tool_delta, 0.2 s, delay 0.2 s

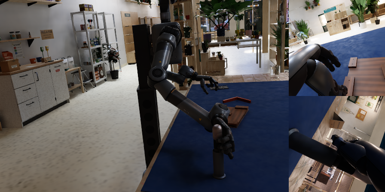R 197 450 872, -78 24 -57, 59 -3 -81, 0, tips 67 95 79, 27 81 105, 6 84 111, -16 79 105. L 396 448 1670, 28 88 -39, -95 31 0, 46, tips 17 -15 124, 26 -78 125, 6 -78 125, -13 -40 67. Base. Camera 576, -3 25 97, 99 11 0

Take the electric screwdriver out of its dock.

R498498503t500500500i500500500m500500500r500500500 L500500500t500500500i500500500r500500500 B500500500
